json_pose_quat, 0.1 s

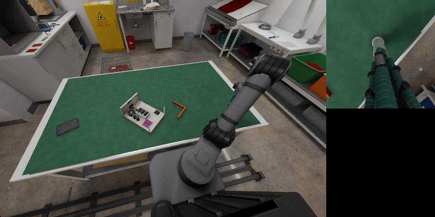R 376 -446 132, -1 -1 -100, -26 -96 1, 30. Base. Camera 12 153 770, 58 -13 -80, -22 -98 0
{"arm": {"position": [0.376, -0.446, 0.132], "rotation": [0.004, 0.991, -0.134, -0.004], "gripper": 0.030}, "base": [0.000, 0.000, 0.000]}

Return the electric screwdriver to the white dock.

{"arm": {"gripper": 0.058}}
